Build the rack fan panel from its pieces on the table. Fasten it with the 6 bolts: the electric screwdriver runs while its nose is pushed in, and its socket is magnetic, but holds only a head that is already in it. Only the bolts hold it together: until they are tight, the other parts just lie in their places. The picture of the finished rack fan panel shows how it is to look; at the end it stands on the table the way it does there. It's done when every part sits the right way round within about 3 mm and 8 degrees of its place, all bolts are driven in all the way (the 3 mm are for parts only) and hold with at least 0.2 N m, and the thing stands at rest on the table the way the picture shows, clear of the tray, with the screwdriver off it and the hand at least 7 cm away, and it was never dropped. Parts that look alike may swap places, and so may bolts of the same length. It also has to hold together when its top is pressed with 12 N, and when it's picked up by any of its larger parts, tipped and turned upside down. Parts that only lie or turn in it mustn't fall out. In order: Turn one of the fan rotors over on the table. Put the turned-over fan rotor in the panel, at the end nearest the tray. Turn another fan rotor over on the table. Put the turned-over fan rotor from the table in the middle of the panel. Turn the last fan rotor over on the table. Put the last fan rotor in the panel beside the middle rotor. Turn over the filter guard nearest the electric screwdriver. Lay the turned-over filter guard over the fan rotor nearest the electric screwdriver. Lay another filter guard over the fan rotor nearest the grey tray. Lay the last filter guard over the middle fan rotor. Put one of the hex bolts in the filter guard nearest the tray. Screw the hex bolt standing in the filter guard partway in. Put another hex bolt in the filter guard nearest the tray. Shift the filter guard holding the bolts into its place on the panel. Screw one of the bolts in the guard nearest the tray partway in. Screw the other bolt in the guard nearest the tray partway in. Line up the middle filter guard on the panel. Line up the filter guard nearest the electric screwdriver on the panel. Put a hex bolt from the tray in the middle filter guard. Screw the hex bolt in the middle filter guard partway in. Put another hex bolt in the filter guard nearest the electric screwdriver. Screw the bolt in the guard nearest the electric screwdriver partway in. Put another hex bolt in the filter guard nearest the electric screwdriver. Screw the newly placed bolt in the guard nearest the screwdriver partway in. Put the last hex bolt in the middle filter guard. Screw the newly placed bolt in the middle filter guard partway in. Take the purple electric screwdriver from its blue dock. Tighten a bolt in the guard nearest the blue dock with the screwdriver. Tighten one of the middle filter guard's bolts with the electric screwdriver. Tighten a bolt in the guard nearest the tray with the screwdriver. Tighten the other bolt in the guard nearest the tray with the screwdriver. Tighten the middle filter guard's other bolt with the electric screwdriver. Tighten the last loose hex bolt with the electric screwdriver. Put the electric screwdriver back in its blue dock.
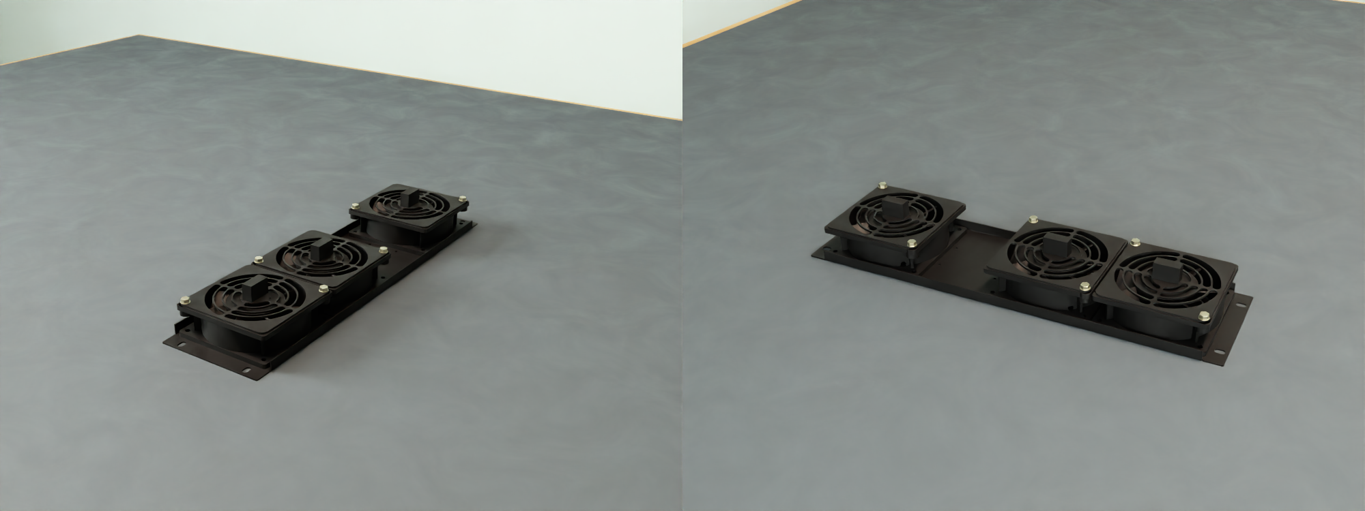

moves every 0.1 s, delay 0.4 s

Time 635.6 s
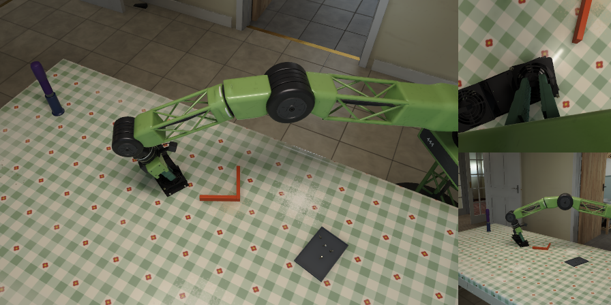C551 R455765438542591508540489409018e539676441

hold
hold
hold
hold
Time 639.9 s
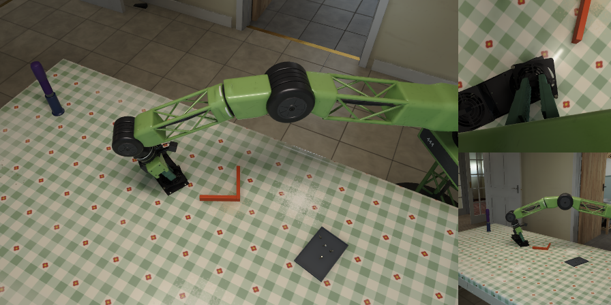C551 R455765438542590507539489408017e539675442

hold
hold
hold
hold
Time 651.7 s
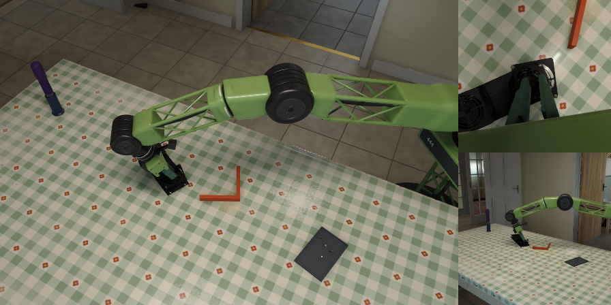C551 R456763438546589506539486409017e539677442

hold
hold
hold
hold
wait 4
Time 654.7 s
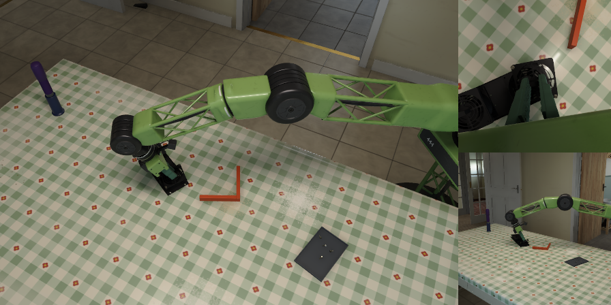C551 R456763438546589506539486409017e539677442

hold
hold
hold
hold
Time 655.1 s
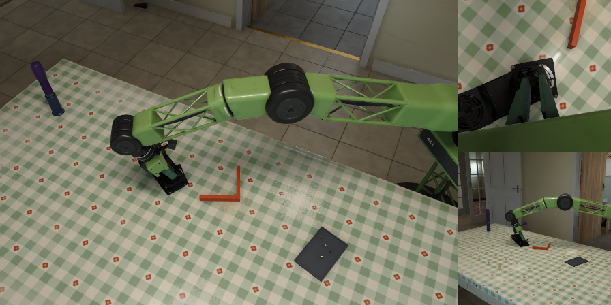C551 R456763438546589506539486409017e539677442

hold
R500499500
R500495500
R500492497500499501500
R502494491500496504500
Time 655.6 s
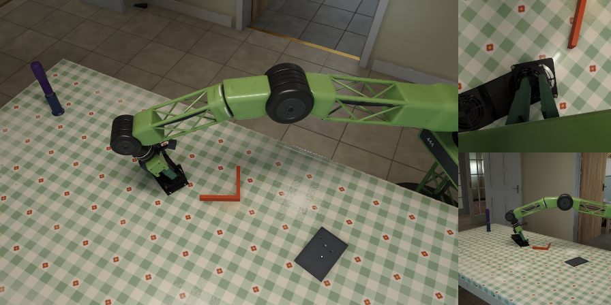C551 R456763438546589506539486409017e539677442

R504497484501493507500
R505497480501492509500
R506498479501491509500
R506499479501491509500
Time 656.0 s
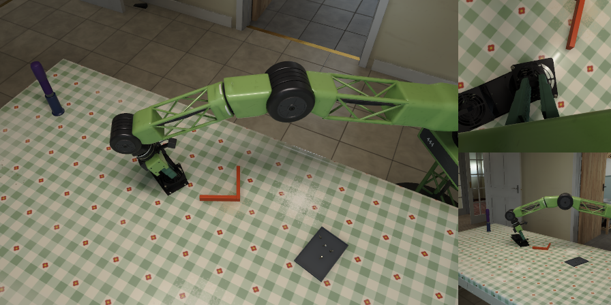C551 R456761437545589506541486410017e540675442

R505498479501491509500
R503499483501493507500
R502499488500495505500
R500500493
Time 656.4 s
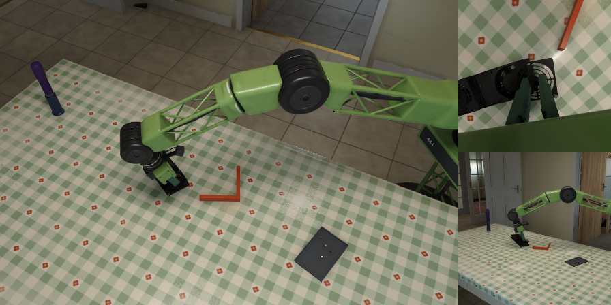C551 R458760430534593512551492414017e545660435

hold
hold
hold
hold
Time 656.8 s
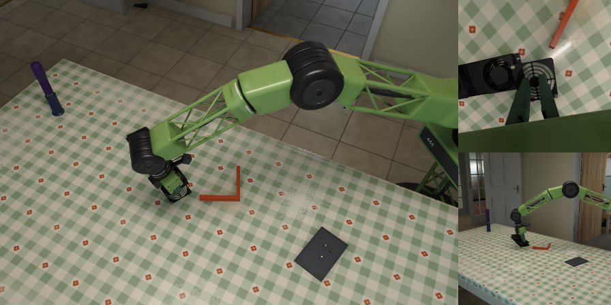C551 R460760422522596516561499421017e549650429

hold
hold
hold
hold
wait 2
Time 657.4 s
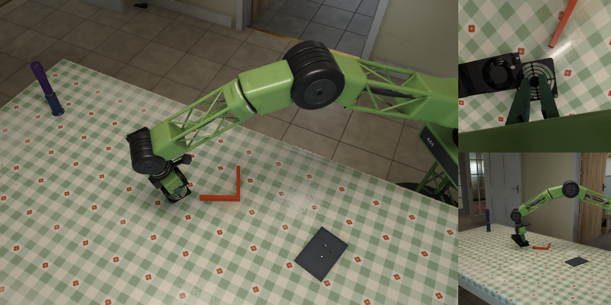C551 R460760422522596516561499421017e549650428

hold
hold
hold
hold
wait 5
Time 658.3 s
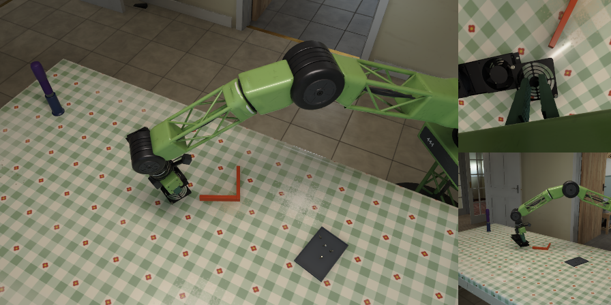C551 R460760422522596516561499421017e549650429

hold
hold
hold
hold
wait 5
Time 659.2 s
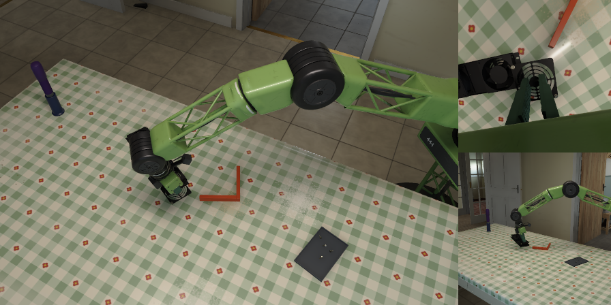C551 R460760422522596516561499421017e549650429

hold
hold
hold
hold
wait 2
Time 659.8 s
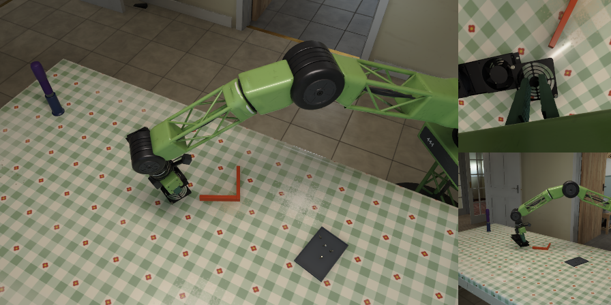C551 R460760422522596516561499421017e549650429

hold
hold
hold
hold
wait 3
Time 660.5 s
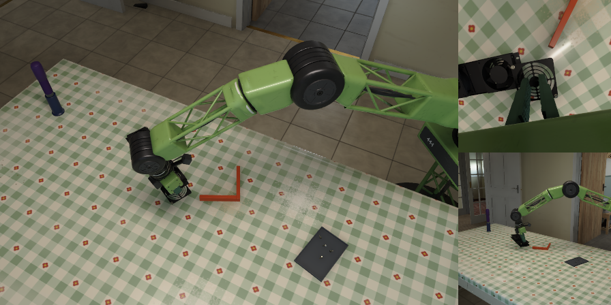C551 R460760422522596516561499421017e549650429

hold
hold
hold
hold
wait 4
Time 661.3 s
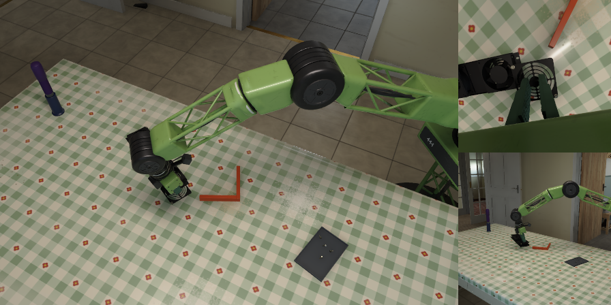C551 R460760422522596516561499421017e549650429

hold
hold
hold
hold
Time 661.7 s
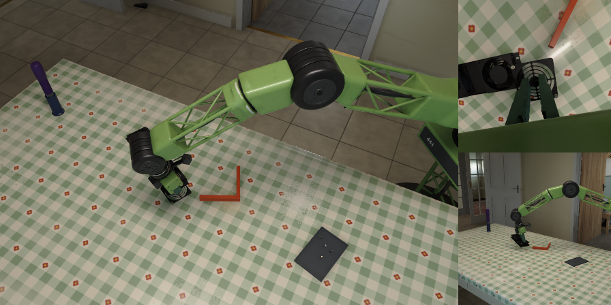C551 R460760422522596516561499421017e549650429

hold
hold
R500500501
R497500507
R494501515
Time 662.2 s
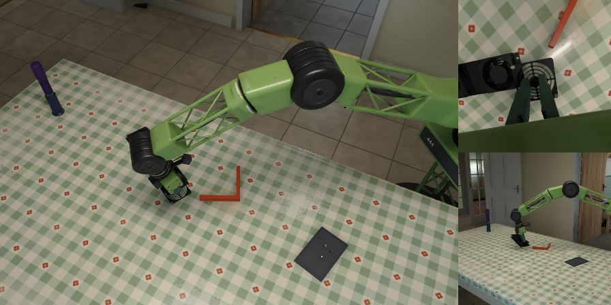C551 R460760422522596516561499421017e549650429

R492502520
R491502521500499501500
R491502522
R491502523
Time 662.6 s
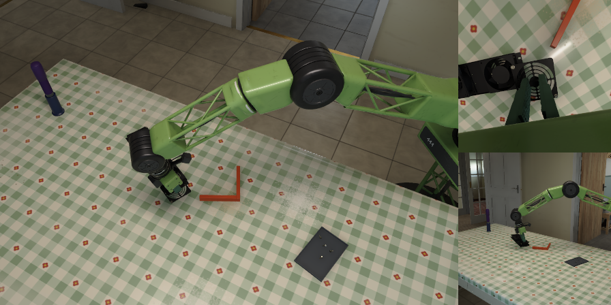C551 R459760423522596516561499421017e549650429

R491501523
R492501521
R495503516
R497506510
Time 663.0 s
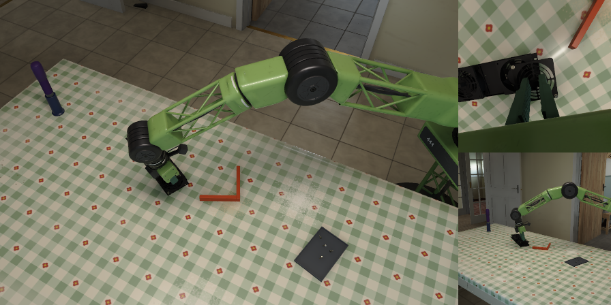C551 R455761433521596516561499421017e547653435

R499506504
R500507501
hold
R500502499
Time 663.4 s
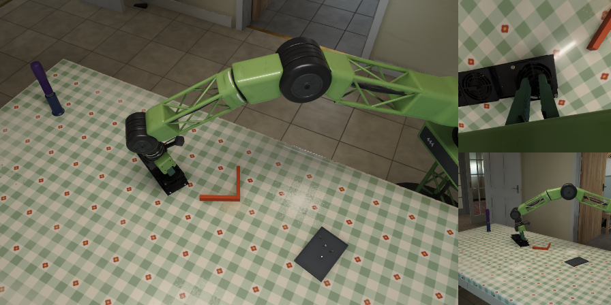C551 R453762441521596516561499421017e546655440

hold
hold
hold
hold
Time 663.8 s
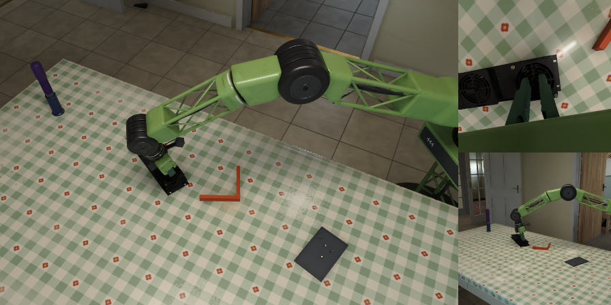C551 R452764442521596516561499421017e545657440

hold
hold
hold
hold
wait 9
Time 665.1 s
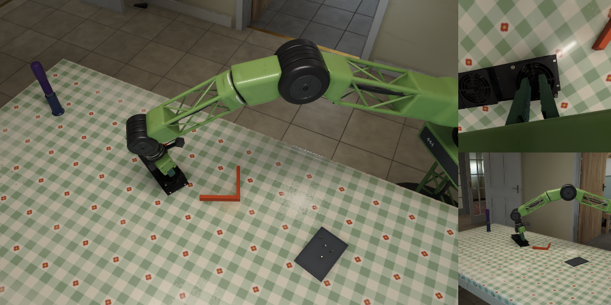C551 R452764441521596516561499421017e545657440

hold
hold
hold
hold
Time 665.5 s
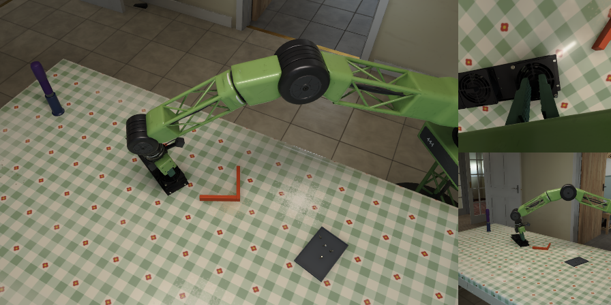C551 R452764441521596516561499421017e545657440

hold
hold
hold
hold
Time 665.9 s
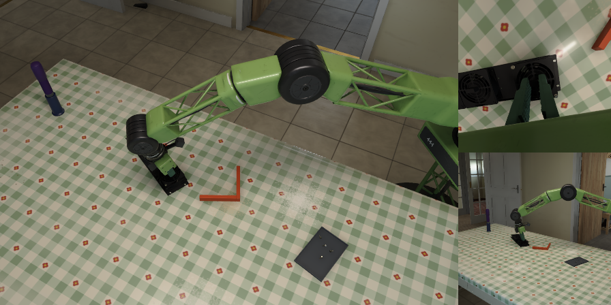C551 R452764441521596516561499421017e545657440

hold
hold
hold
hold
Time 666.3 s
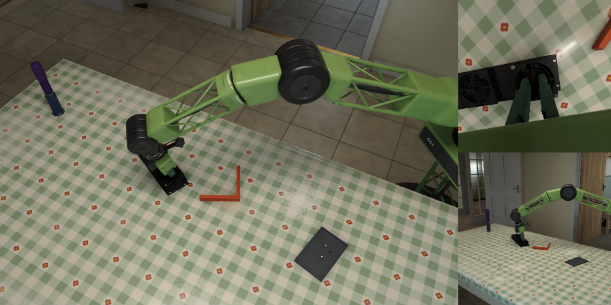C551 R452764441521596516561499421017e545657440

hold
hold
hold
hold
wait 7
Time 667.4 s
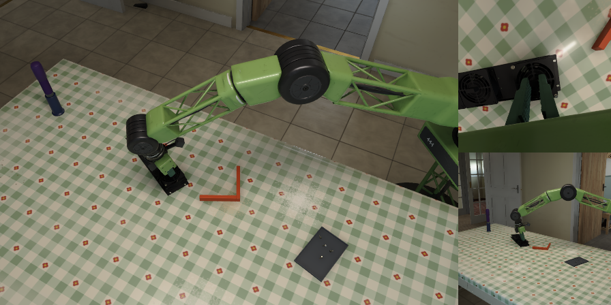C551 R452764441521596516561499421017e545657440

hold
hold
hold
hold
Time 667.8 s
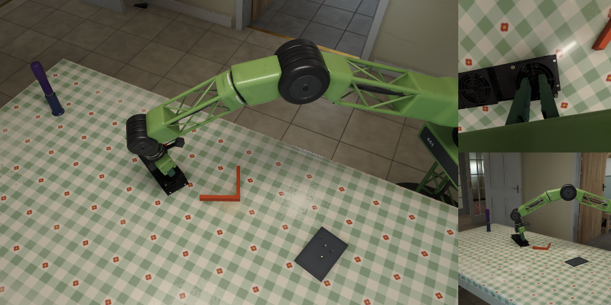C551 R452764441521596516561499421017e545657440

hold
hold
hold
hold
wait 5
